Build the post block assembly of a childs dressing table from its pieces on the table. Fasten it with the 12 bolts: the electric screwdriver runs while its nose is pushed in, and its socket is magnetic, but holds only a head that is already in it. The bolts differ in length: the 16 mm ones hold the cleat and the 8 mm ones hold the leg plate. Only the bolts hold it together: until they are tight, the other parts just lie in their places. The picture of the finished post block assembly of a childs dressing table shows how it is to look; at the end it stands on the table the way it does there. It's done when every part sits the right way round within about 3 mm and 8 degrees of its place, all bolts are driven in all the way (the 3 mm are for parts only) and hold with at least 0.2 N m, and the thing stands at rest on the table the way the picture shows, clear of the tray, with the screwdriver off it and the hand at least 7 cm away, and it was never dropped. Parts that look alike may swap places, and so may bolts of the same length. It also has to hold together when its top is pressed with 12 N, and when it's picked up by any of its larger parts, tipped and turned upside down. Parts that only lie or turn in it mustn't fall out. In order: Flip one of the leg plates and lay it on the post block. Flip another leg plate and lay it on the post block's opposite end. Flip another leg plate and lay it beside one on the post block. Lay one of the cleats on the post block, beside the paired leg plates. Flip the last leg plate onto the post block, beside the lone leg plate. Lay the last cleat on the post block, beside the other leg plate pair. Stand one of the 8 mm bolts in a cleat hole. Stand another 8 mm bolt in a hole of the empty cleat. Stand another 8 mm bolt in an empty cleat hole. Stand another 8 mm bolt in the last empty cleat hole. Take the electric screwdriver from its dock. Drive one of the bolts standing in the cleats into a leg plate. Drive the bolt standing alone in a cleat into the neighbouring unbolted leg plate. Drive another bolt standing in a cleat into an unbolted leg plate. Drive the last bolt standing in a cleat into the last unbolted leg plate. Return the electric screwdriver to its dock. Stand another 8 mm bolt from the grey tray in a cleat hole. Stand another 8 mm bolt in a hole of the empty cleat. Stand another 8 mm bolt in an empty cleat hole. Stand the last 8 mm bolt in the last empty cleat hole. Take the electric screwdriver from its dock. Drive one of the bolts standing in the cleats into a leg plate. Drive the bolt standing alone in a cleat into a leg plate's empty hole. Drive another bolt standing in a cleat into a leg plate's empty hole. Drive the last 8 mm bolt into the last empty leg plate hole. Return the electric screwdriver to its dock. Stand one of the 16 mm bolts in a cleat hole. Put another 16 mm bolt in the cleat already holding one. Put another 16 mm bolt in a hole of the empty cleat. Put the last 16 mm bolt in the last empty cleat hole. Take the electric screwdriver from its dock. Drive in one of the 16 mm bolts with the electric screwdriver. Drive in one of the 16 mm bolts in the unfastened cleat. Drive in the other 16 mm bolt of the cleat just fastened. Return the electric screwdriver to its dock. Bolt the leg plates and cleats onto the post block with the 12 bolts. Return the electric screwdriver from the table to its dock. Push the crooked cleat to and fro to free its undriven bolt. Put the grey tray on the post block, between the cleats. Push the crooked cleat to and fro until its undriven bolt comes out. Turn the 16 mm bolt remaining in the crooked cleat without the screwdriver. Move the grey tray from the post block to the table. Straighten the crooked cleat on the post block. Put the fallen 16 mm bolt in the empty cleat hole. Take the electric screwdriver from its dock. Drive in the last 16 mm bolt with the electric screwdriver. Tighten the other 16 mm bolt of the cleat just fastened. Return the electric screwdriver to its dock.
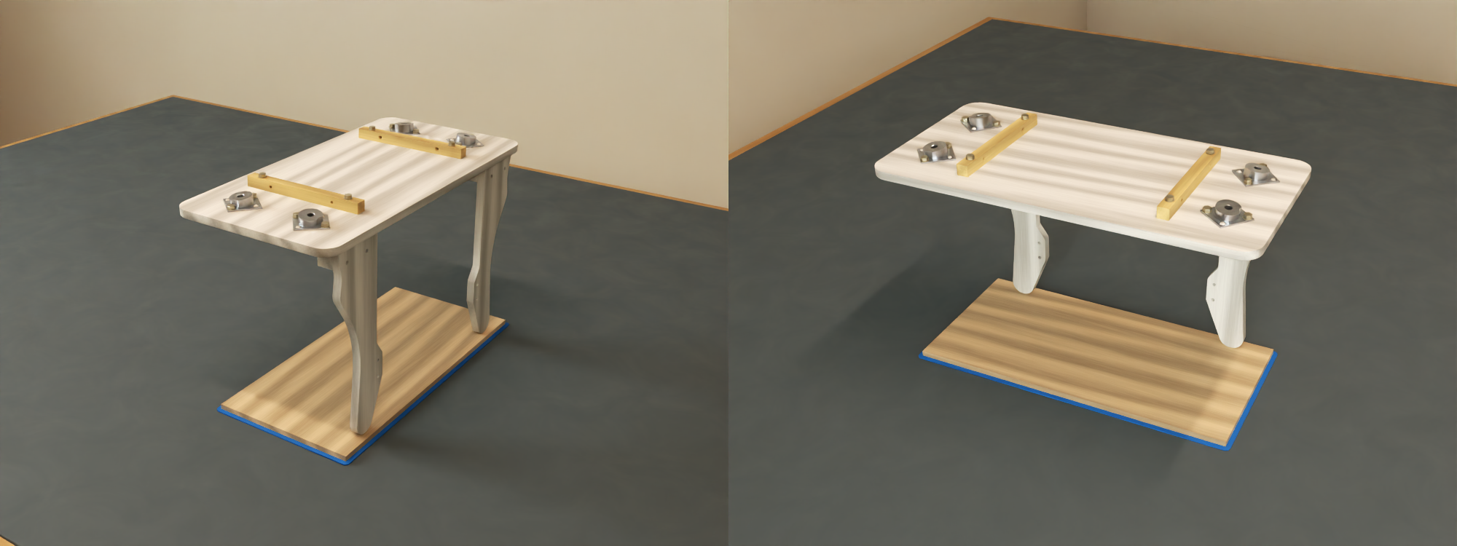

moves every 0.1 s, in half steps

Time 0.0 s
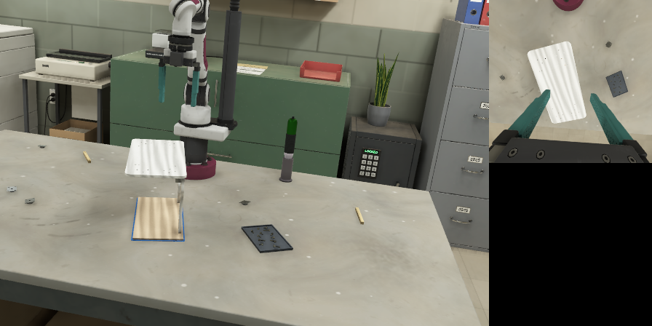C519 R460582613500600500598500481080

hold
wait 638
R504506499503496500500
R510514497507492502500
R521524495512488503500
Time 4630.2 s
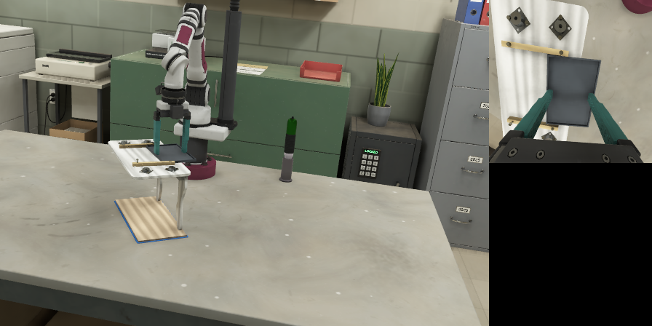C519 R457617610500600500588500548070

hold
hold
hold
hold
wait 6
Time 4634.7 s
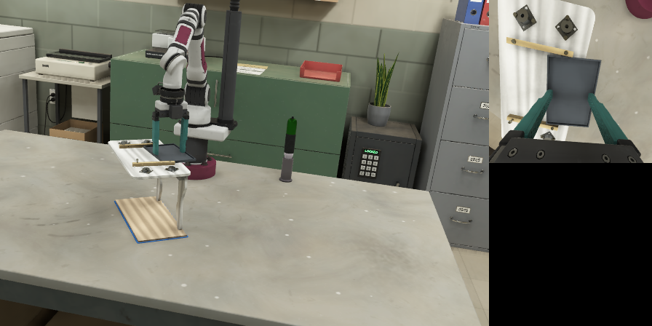C519 R456617610500600501585500552070

hold
hold
hold
hold
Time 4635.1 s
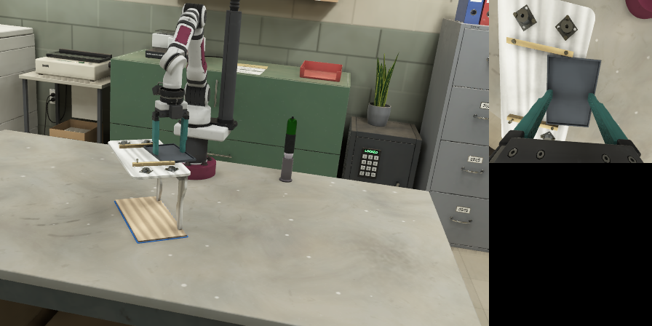C519 R456617610500600500585500552070

R497500500500494500490
hold
hold
hold
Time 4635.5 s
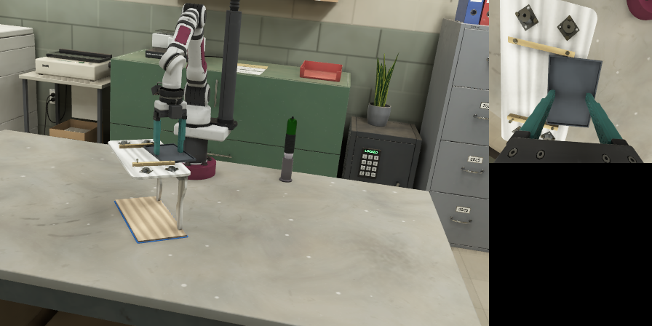C519 R456617610500600500584500554060

R500496500
R500486500
R500480500
R500478500
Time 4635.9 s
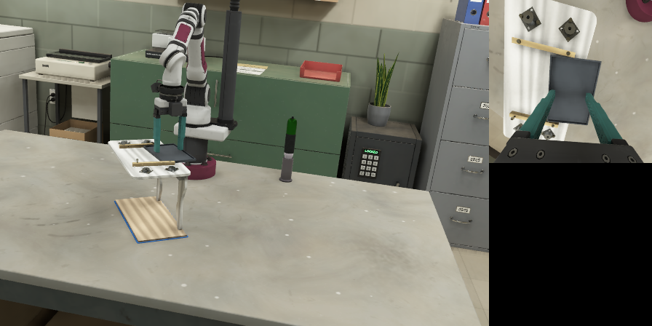C519 R456615610500600500584500555060

R500482500500482500500
R500492500500440500500
R500498500500406500460
R497500500500390500460
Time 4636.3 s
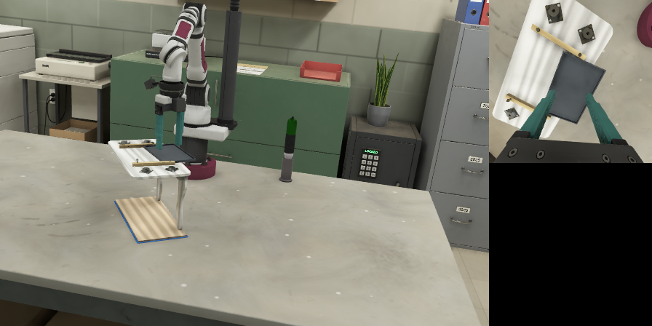C519 R456612610500600501558499582060

R497500500500388500460
R500500500498388501460
R496500488498400501460
R482500456500432500471
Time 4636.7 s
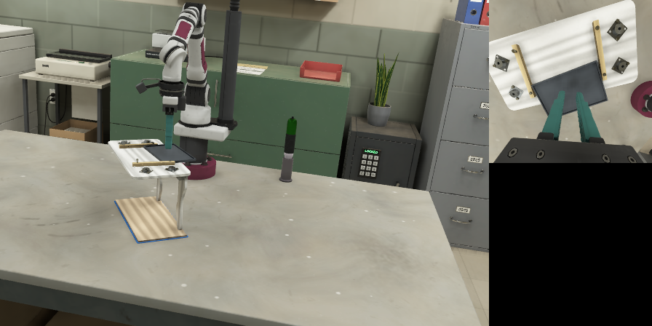C519 R455612609499600501483499599016

R470500430500460500500
R466500421500470500500
R464502422498472501500
R463502420497474500500
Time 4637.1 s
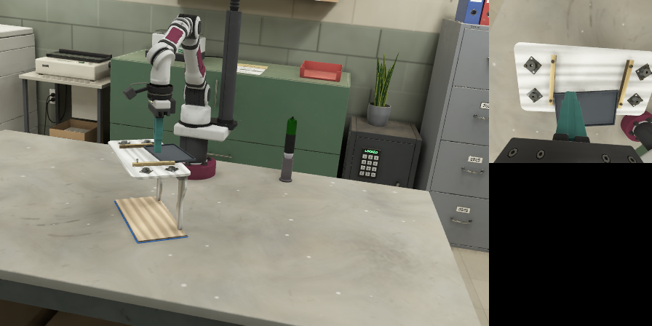C519 R449612593499600502458498591000

R465500419497474500500
R468498419498472501500
R472498431498476501500
R484500462
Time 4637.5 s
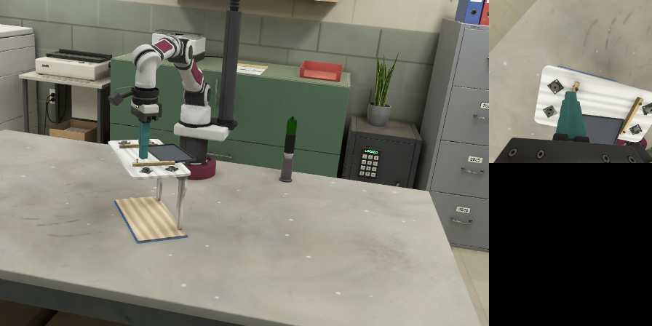C519 R443612578499600502442498581000

R495504486
R499512496
R502518499
R502518499498500501500
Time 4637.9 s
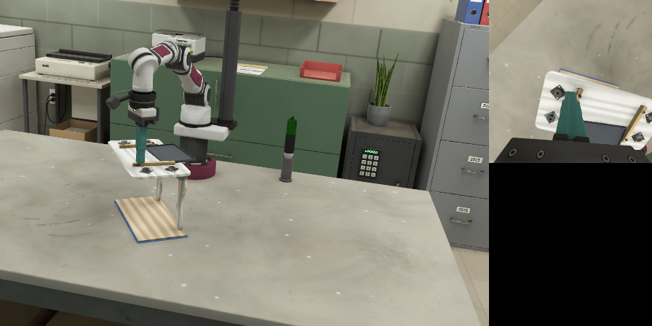C519 R442614576499600502441498581000

R499514498
R499512498
R500508500
R502504499
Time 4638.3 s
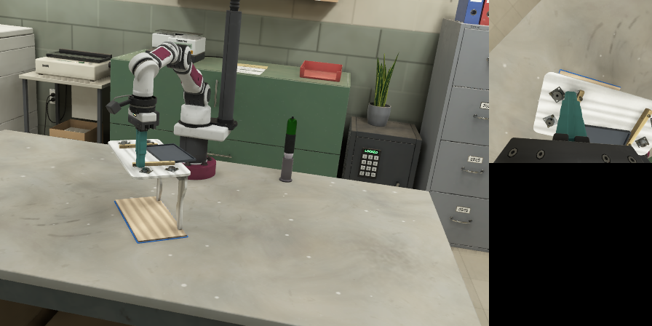C519 R442617576499600501441498580000

hold
hold
hold
hold
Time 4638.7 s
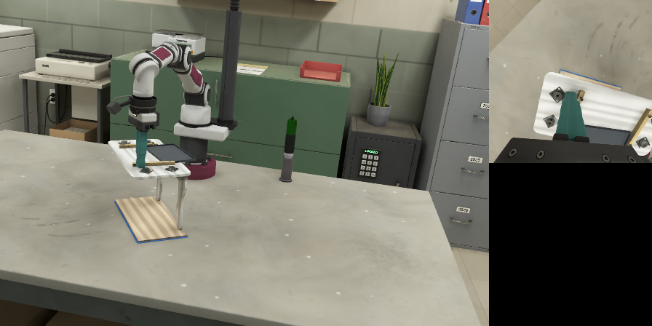C519 R442617576499600501441499580000

hold
hold
hold
R498500501500500500528
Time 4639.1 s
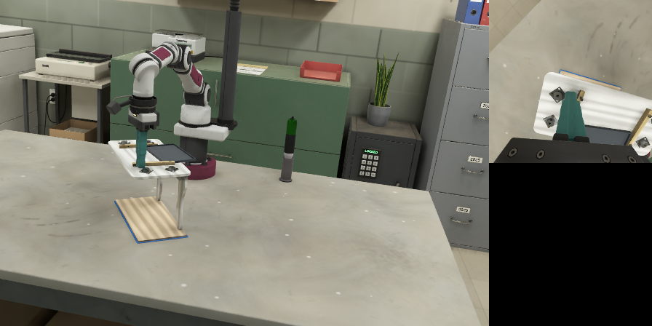C519 R442617576499600501441499580000

hold
R498500501
R497500502
R495500504
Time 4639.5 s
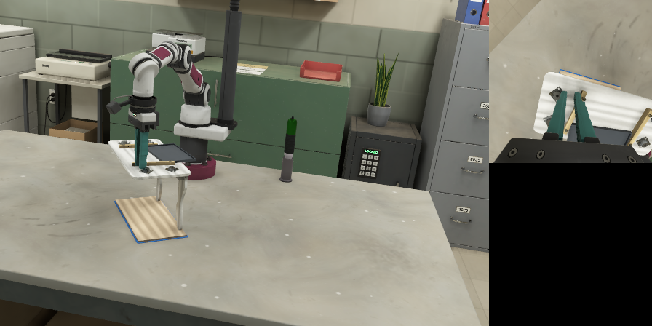C519 R442617576499600501441499581014

R494500505
hold
hold
hold
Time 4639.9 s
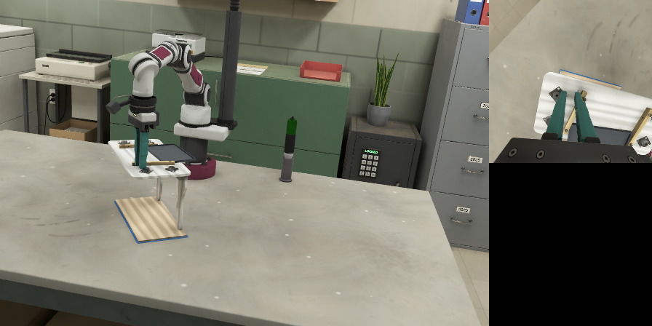C519 R442617576499600501442499581015

hold
hold
hold
hold
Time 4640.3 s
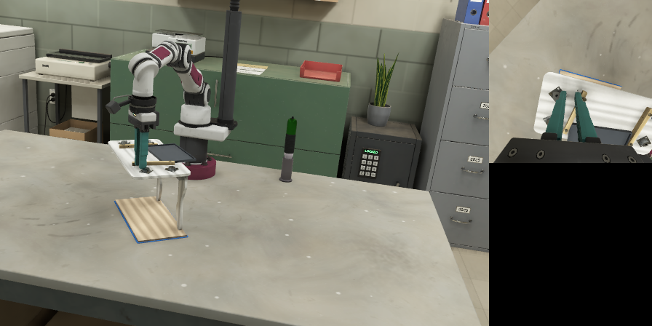C519 R442617576499600501442499582016

hold
hold
hold
hold
